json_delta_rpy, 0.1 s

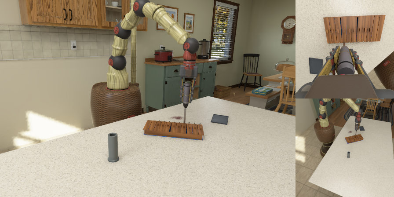R 631 54 177, -3 0 -100, -78 -63 2, 32. Base. Camera 1313 -823 474, -72 64 -27, 66 76 2

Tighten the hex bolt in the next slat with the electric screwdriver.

{"arm": {"position": {"x": 7.4, "y": 6.0, "z": -1.0}, "rotation": {"roll": -1.7, "pitch": 3.0, "yaw": 0.0}, "grip": 0.00}}
